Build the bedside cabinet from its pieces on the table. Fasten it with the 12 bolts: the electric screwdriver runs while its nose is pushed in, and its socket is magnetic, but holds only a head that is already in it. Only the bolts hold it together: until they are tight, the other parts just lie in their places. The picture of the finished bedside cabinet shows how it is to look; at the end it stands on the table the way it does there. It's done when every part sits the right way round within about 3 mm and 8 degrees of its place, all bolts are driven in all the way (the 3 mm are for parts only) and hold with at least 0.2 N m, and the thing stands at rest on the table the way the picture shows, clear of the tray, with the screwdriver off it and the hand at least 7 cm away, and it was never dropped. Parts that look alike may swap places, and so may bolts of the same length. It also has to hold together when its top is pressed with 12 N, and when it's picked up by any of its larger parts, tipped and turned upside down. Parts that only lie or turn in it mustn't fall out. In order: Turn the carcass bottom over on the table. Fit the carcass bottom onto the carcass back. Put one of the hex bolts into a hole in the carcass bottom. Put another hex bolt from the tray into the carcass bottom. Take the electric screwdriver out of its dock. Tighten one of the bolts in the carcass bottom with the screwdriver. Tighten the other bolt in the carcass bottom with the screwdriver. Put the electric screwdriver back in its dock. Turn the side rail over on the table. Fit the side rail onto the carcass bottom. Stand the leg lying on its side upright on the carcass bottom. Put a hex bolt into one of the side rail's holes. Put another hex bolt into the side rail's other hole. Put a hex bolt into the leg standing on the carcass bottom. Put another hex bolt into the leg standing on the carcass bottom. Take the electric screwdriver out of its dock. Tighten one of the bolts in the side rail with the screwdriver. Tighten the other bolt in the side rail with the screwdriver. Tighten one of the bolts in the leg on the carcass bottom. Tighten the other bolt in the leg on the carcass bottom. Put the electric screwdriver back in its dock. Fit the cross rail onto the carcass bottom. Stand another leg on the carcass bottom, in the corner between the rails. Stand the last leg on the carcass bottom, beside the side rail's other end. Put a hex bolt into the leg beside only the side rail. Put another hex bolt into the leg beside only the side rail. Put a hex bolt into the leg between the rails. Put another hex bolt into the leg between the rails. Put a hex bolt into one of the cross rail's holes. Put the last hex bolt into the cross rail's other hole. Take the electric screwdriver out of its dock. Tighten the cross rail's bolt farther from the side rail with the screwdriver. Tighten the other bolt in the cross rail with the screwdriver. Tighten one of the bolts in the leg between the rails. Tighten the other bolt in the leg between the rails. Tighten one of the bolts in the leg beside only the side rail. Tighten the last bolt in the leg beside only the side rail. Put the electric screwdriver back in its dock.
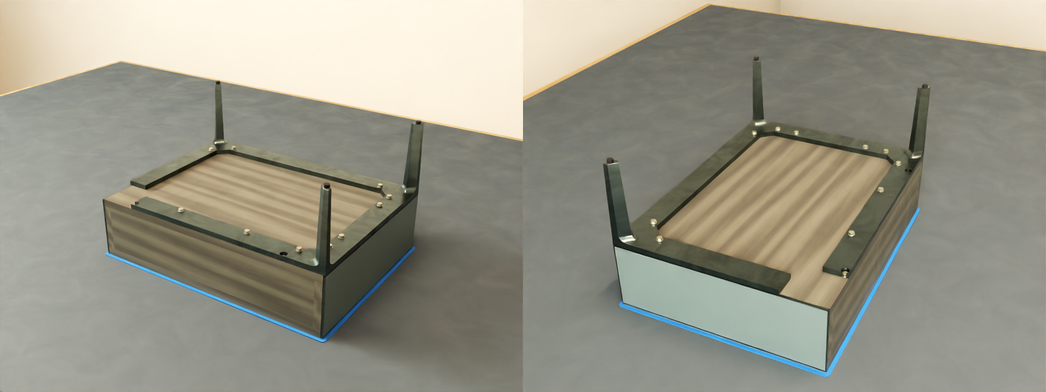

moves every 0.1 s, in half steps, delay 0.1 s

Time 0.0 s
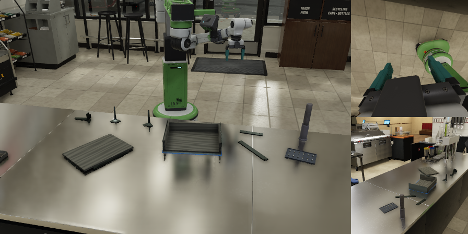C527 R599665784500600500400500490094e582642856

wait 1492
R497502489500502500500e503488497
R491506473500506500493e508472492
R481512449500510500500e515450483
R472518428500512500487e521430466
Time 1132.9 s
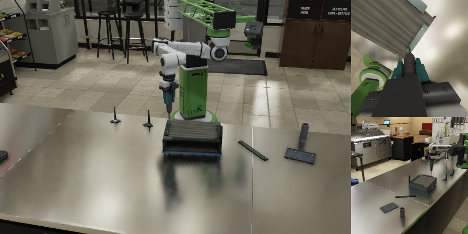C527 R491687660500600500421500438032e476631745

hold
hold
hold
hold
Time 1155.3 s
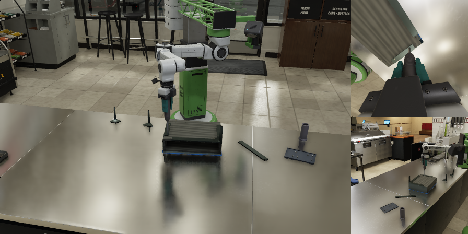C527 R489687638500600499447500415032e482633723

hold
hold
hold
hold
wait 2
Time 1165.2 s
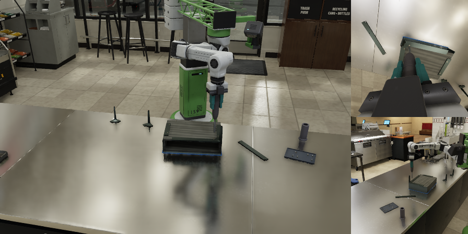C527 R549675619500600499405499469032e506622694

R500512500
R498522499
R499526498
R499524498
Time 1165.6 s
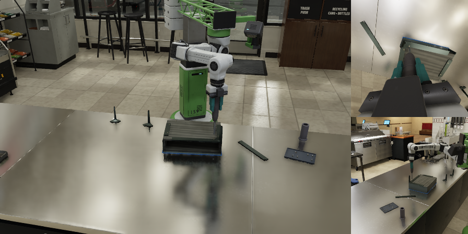C527 R549679619499600499405499469032e505624694

R500516500e498504499
R500508500
hold
R500500500501500498500
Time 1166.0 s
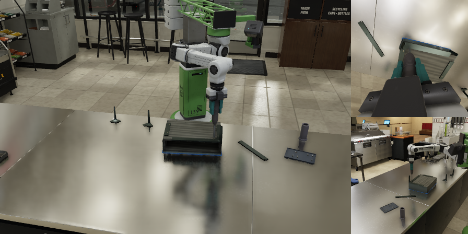C527 R549683619500600499405499468032e505626693

hold
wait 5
R499498502
R499500502
R499502502
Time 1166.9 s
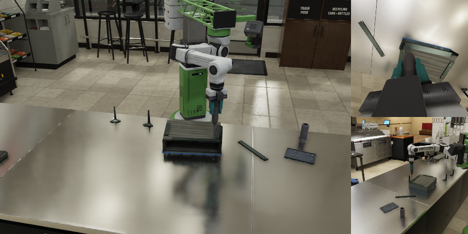C527 R549683619500600499405500468032e505626693

R499502502
R499502502
R499504502
R500504500
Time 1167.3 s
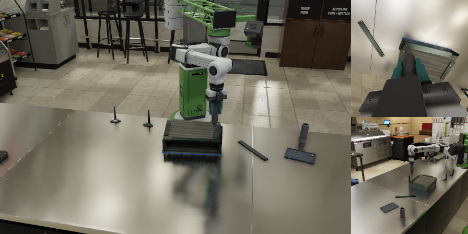C527 R549684619500600499405500468032e504627694

R500506500
R500508500
R500510500
R500510500
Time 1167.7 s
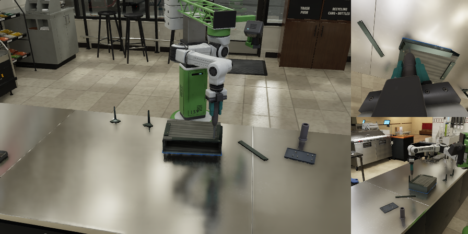C527 R549685619500600499405500468032e504627693

R500510500
R499512502
R502516501
hold
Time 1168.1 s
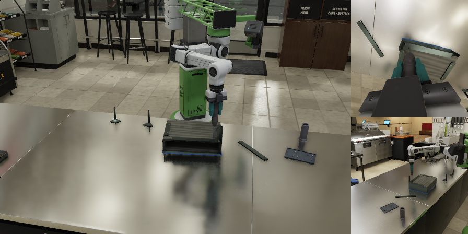C527 R549685619500600499405500468032e504628693

R500514500
hold
R500508500
R500512500
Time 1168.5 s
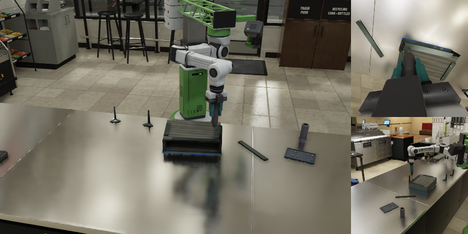C527 R549686619500600500405500468032e505628693

R500512500
hold
hold
R500512500
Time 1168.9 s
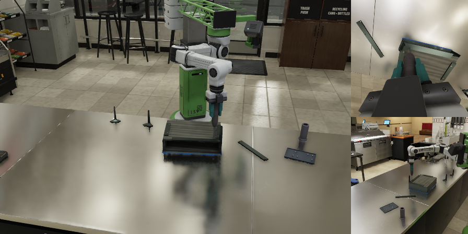C527 R549686619500600500405500468032e505628693

hold
hold
hold
hold
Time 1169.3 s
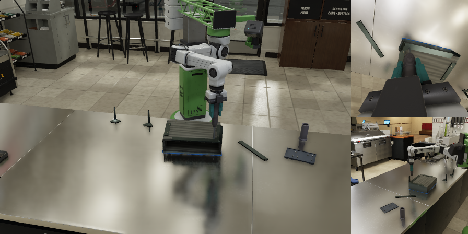C527 R549686619500600500405500468032e505628693

R498512501
hold
R498512499
hold
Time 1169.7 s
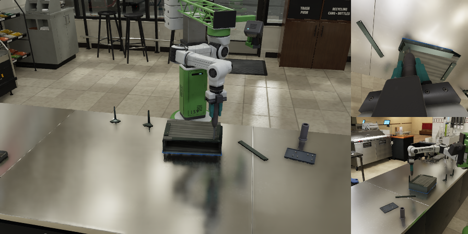C527 R549686619501600500405501468032e504629693

R502512501
hold
R500512500
R500512500
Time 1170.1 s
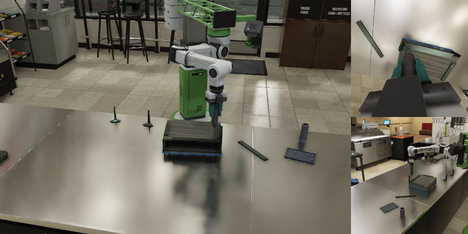C527 R549687619500600500405500468032e505629693

hold
R502512501
hold
hold
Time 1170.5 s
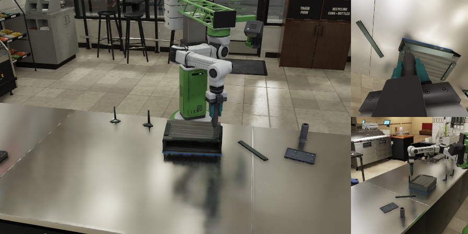C527 R549687619500600500405500468032e505629693

R499512502
hold
R500512500
R500512500
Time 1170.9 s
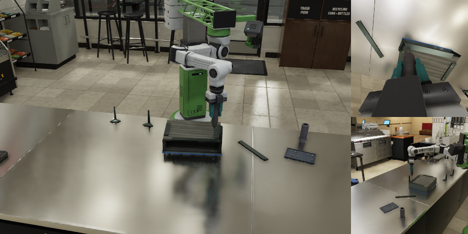C527 R549687619500600499405500468032e504629693

hold
R500512500
hold
hold
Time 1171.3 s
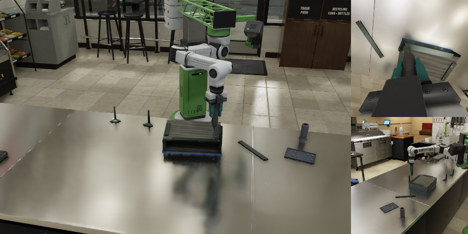C527 R549687619500600500405500468032e504629693

hold
hold
hold
hold
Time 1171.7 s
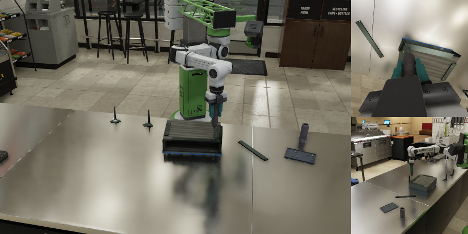C527 R549687619500600500405500468032e505629693

hold
hold
R500510500
hold
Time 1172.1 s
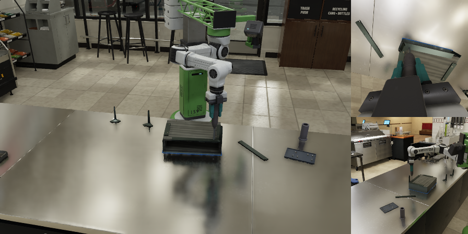C527 R549687619500600500405500468032e505629693

hold
hold
hold
hold
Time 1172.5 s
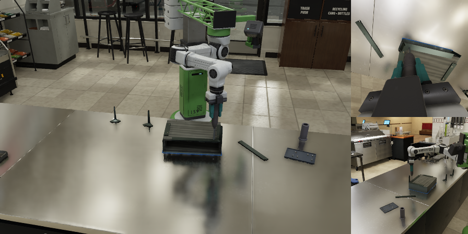C527 R549687619500600500405500468032e505629693

hold
hold
hold
hold
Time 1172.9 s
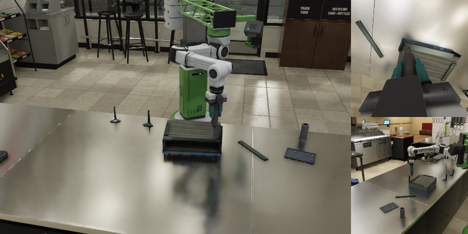C527 R549687619500600500405500468032e505629693

hold
hold
hold
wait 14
R500504500
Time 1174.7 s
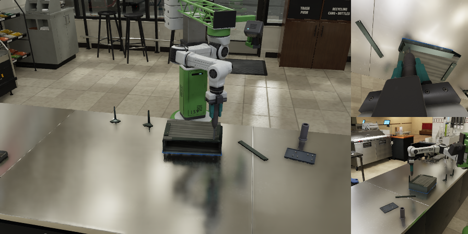C527 R549687619500600500405500468032e505629693

R499488502e499488504
R501472504498494499500
R507462506500482500500
R512458508500468500500
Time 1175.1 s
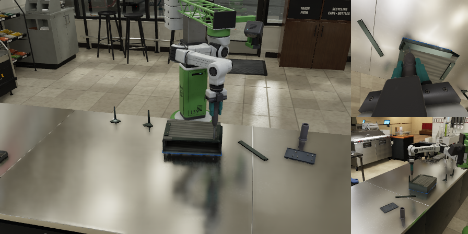C527 R549684619500600499406500465032e504627694

R518468511500452500500
R517478515500444500500e499490502
R519482513500442500500
R516484510500448500500
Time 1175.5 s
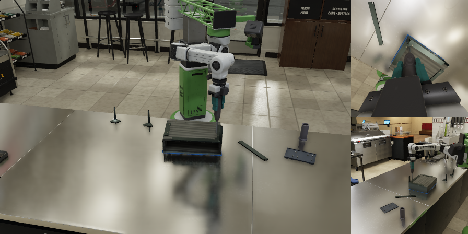C527 R552678622500600500425500434032e505625694

R514488510500460500500
R508490508500474500500
R505492505500484500500
R503494503500490500500
